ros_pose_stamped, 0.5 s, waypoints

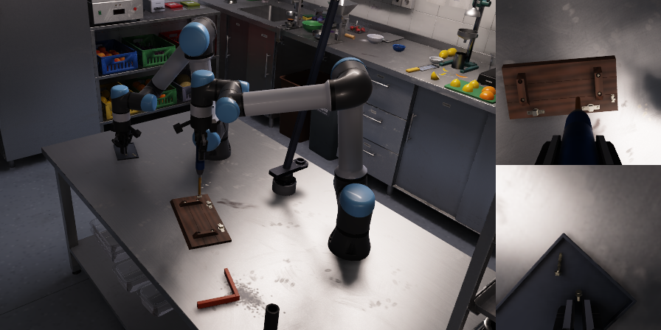R 423 -626 794, 0 0 -100, 91 42 0, 7. L 389 -51 1032, 1 -1 -100, -38 -92 1, 32. Camera 1267 1269 1892, -56 -67 -50, -79 62 5
right_pose: {position: {x: 0.4234, y: -0.6257, z: 0.7943}, orientation: {x: -0.538, y: -0.843, z: 0.000, w: 0.001}}
right_gripper: {position: 0.0074}
left_pose: {position: {x: 0.3890, y: -0.0512, z: 1.0320}, orientation: {x: 0.981, y: -0.196, z: 0.007, w: 0.005}}
left_gripper: {position: 0.0324}

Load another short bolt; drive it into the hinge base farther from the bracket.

right_pose: {position: {x: 0.4235, y: -0.6258, z: 0.7894}, orientation: {x: -0.538, y: -0.843, z: 0.000, w: 0.001}}
right_gripper: {position: 0.0087}
left_pose: {position: {x: 0.3890, y: -0.0513, z: 1.0329}, orientation: {x: 0.980, y: -0.196, z: 0.007, w: 0.005}}
left_gripper: {position: 0.0226}
